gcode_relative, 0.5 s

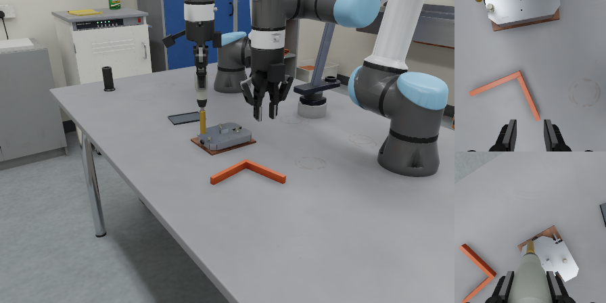R 467 41 213, 0 -1 -100, -50 -86 1, 37. L 408 241 171, 0 0 -100, -98 17 0, 31. Camera 982 944 498, -50 -75 -44, -83 55 -1

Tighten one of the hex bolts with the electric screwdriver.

T1 G91 G1 X-12.9 Y8.2 Z-12.5 A0.6 B-0.6 C0.0 S26.9
T2 G91 G1 X0.0 Y-0.1 Z0.0 A0.0 B0.0 C0.0 S32.0
